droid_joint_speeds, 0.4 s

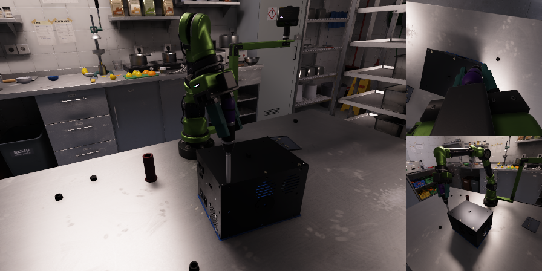R joints 18 19 -5 72 -6 86 -70, 487 -123 325, 38 16 -91, 35 -94 -2, 35. Camera 886 -369 524, -83 38 -42, 43 90 -3

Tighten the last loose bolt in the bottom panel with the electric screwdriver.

[0.00, 0.00, 0.00, 0.01, 0.01, -0.02, 0.00, 0.74]
